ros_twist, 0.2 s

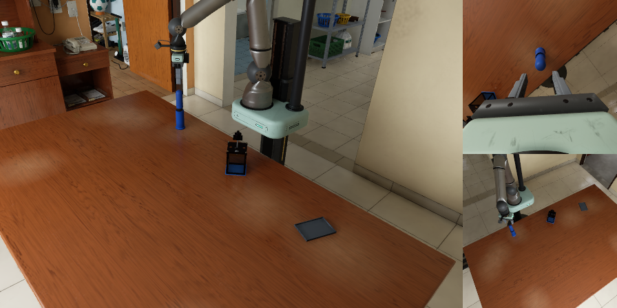R 369 -179 246, 0 0 -100, -66 -75 0, 52. Base. Camera 1305 1117 848, -60 -60 -53, -73 69 4

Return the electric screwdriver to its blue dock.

finished: true
